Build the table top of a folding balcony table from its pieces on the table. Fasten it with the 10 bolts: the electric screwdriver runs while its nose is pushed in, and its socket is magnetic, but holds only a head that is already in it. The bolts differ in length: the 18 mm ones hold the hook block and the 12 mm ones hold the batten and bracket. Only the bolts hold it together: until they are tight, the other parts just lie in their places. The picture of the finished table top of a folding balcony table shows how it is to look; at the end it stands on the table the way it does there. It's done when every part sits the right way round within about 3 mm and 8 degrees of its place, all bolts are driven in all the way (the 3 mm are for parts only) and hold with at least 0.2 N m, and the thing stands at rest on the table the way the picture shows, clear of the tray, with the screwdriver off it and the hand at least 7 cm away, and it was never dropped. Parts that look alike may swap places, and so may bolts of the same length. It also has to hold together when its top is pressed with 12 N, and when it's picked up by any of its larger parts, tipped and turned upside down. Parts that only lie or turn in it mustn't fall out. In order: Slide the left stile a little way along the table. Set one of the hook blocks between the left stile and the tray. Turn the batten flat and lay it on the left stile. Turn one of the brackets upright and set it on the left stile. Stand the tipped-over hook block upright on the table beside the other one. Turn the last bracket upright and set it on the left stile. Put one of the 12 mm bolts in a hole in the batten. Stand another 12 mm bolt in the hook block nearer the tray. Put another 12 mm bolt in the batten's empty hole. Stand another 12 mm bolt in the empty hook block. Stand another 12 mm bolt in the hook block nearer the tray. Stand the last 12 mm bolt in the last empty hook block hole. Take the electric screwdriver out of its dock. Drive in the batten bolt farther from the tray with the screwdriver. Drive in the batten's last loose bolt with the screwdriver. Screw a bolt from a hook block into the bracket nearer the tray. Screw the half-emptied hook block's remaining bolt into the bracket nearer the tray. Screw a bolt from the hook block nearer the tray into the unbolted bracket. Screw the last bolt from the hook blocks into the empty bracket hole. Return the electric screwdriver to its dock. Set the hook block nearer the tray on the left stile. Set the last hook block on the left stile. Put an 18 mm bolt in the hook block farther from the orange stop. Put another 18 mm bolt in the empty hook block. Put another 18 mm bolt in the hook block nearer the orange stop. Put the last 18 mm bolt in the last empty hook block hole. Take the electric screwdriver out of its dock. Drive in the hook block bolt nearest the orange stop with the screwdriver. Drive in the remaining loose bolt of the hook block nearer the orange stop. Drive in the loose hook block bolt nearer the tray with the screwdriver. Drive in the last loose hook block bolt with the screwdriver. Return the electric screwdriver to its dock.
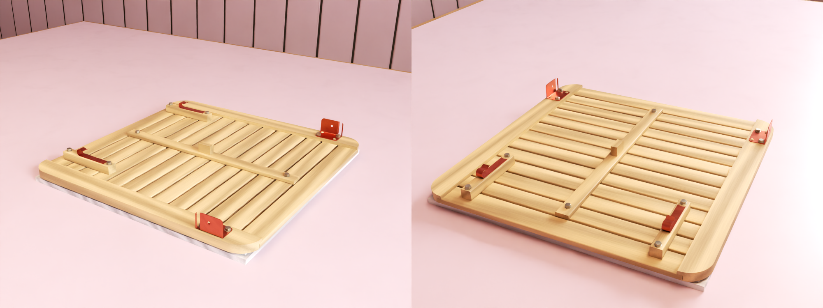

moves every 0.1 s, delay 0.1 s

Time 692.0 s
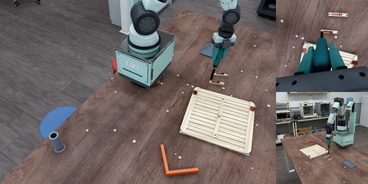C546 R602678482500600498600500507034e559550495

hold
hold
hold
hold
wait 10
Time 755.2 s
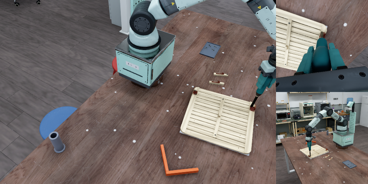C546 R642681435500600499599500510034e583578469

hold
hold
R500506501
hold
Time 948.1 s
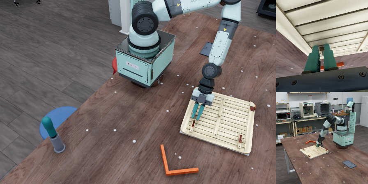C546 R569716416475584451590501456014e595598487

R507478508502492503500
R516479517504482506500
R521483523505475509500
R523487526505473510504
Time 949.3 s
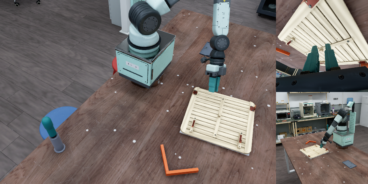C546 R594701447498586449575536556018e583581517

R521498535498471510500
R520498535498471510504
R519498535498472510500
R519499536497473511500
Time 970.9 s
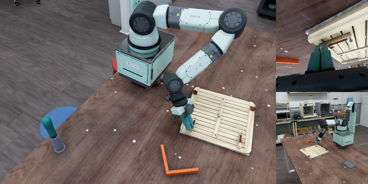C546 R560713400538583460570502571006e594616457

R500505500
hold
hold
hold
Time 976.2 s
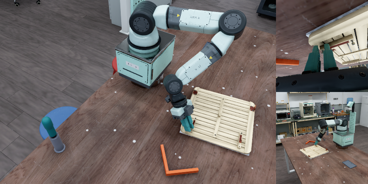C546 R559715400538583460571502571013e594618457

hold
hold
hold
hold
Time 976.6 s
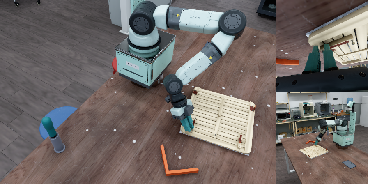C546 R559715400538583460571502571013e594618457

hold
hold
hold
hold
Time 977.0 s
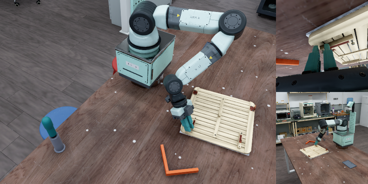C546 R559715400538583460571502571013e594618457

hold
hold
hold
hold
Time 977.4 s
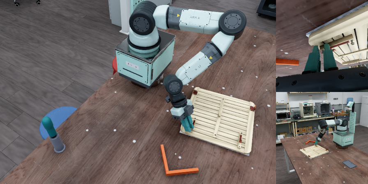C546 R559715400538583460571502571013e594618457

hold
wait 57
R501500501
R502492502
R504482504500499501500
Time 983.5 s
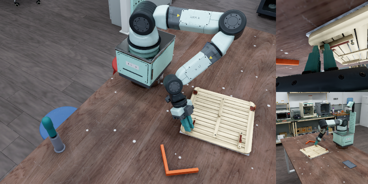C546 R559715400538583460571502571013e594618457

R513478512499497505500e506475531
R524479522498494509500
R531482530497492512500e507472568
R534487535497491513505
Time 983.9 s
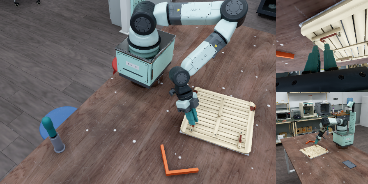C546 R565706405534585461567508574014e596607470

R534491538497491513500e494475570
R532494540498491513503
R530495541498491513500e483474553
R529496541499491513500e480472542
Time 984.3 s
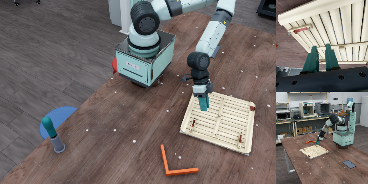C546 R580702421522589461553523582019e594596499

R528498542499492513500
R526499543500492513500
R522499540500492512500
R519498534499493509500
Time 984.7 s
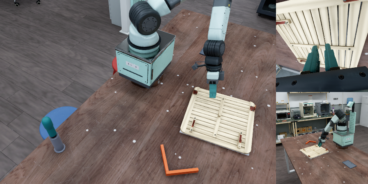C546 R592701440509592462536533588017e585581510

R518497531499494508505e486470449
R519497536500493509500
R519499544501492512503
R518501549502491513500
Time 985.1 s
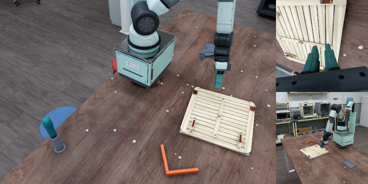C546 R601700455501592461521538590022e579568493

R516502550502491513500
R516502551502491512500
R514502551502492512500
R512502552502492512500
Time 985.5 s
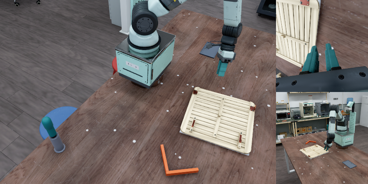C546 R609700476489592462502538592020e582572490

R511503553503492512503
R509503552503492511500
R507504551503492511503
R506504553504491512500
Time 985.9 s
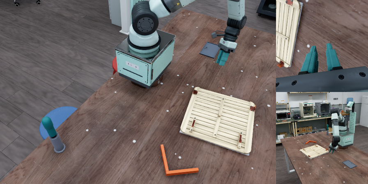C546 R614700498477590464484533593023e587581496

R504505553504492512500
R502506554504492511500
R500507553504492511500
R498507552504492511500
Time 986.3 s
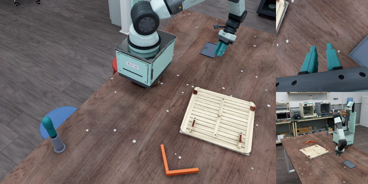C546 R616702522466587465467524591024e592593506

R497508552505493511500
R495511551505493511500
R494513547505493510500
R493515541504494508500
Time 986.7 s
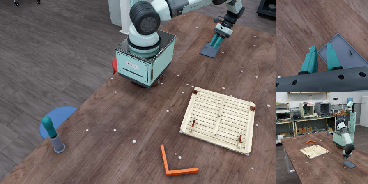C546 R615706545455583466454511588024e594610519

R493517534504496507500
R495518522503497505500
R498517510
R499512504
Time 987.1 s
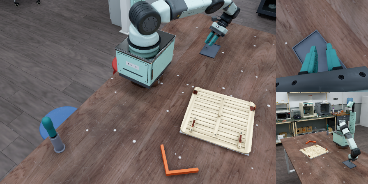C546 R612713559448579468447500585024e591627529

R500505501500500500500
hold
hold
hold
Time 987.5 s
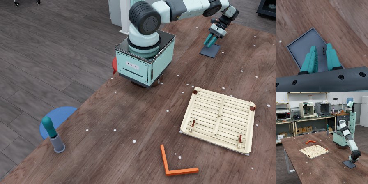C546 R612716560448579468447500585024e590630531

hold
hold
hold
hold
R500500500500500500486
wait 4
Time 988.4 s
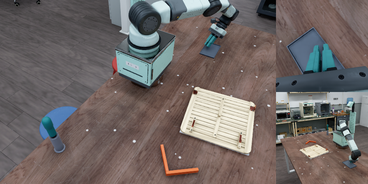C546 R612716560448579468447500585010e590630531

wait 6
R499501500
R498503500
R498505500
R498505500
R499505500
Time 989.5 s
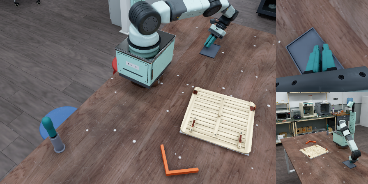C546 R611717560448579468447500585010e590631531

R500504500
R500503500
R500503500
R500503500
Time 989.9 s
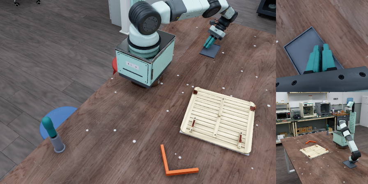C546 R611719560448579467447500585010e590632531

R500500500
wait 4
R500500500500500500497
hold
hold
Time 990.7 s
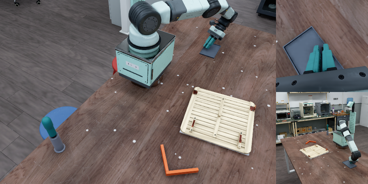C546 R611719560448579468447500585010e590632531

hold
hold
R500500500500500500497
hold
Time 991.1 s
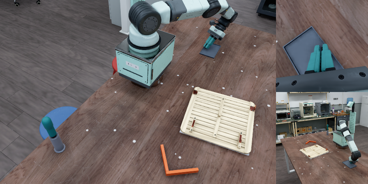C546 R611719560448579468447500585006e590632531

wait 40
R500497499
R500487497
R501479491500500498500
R501478475501501494500
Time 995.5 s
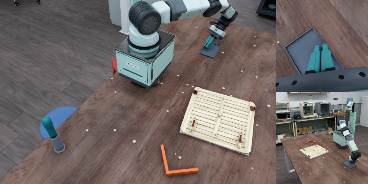C546 R611717560448579467447500585006e590630530

R500479459501502490500
R499483451501503489500
R499486448501503488500
R500489447501503488500
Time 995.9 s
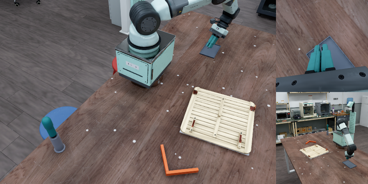C546 R611708545458586470449506586006e593605517

R499491447501502488500
R499493446502502488500
R499494446502503487500e487465468
R499494447502503488500
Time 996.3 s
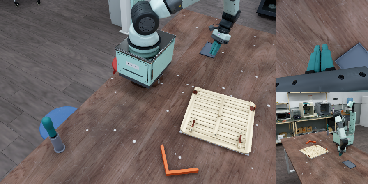C546 R610704521474593473454513588006e589586502

R499494445502503488500
R499495446502503488500
R499495446502503488500
R500496446502503488500
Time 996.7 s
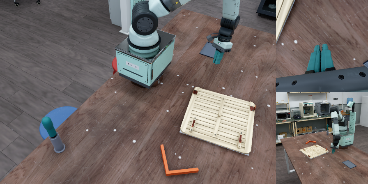C546 R610702497491597477462518591006e583573491

R500497446503503487500
R500498445503503487500
R500498446503503488500
R500498447503503488500
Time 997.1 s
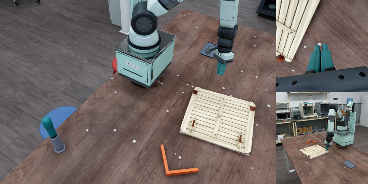C546 R609701474508598481469520593006e577566485

R500498447504503488500
R500498446504503488500
R500498445503503487500e512515490
R500499447503503487500
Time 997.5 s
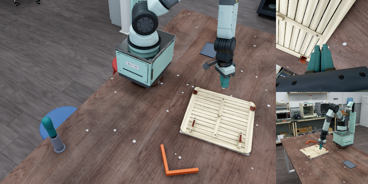C546 R609700450524596486477519595006e579569486

R499500444504503487500
R499500446504502488500e504515456
R499501444504503488500
R500502446505503488500
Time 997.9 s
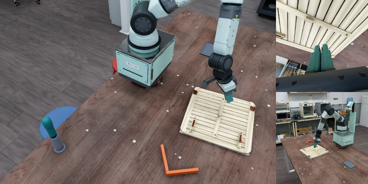C546 R608700427541591490485517597006e582575472

R500502446505503488500
R499503445505502488500e491523450
R499505446505502488500
R499508447505502488500
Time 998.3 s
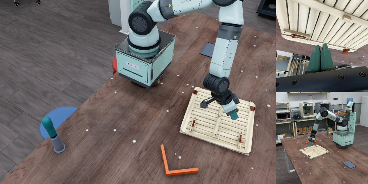C546 R608701403557582495491512599006e579583450

R499510452504502489500
R499513460504502491500
R500516469503502493500
R500518482
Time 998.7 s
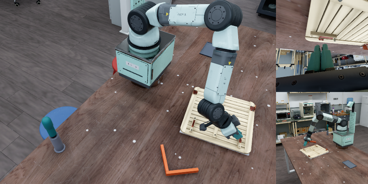C546 R607706382569573499496506600006e572596431

R500516493500501498500e501518493
R501508499500500499500
hold
R500500500
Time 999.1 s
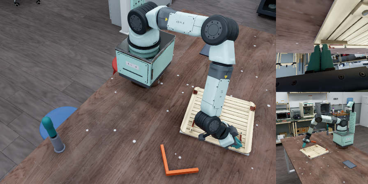C546 R607712378572570499497505600006e571604426

hold
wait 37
R500501501
R501502501
R501503501
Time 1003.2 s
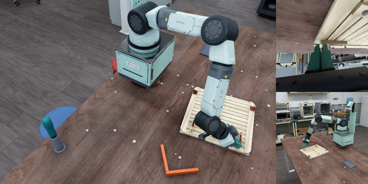C546 R607712378571570499497505600006e571604426

R501504500
R500505500
R500505500
R500505500
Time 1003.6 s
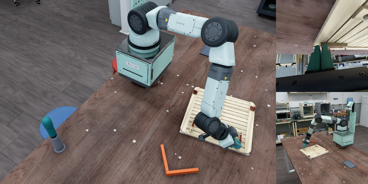C546 R607714378571570499497505600006e571606426

R500505500
R500504500
hold
hold
